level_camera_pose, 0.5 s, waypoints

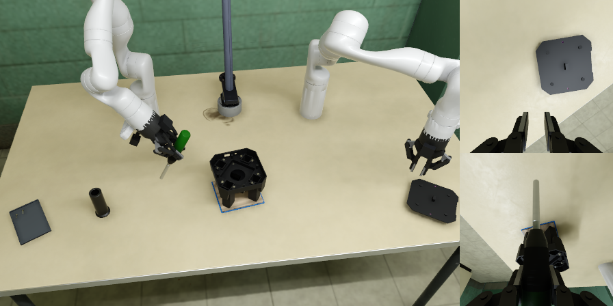R -164 890 848, 57 82 -4, 6 0 100, 30. L 571 938 817, -4 100 -5, 81 0 -58, 22. Camera 1121, 0 73 68, 100 1 0
R459723462557582496506500600030 L643735454496600495581500442022

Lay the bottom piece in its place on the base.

R459722462557582496506500600000 L668750454499600499590500456022
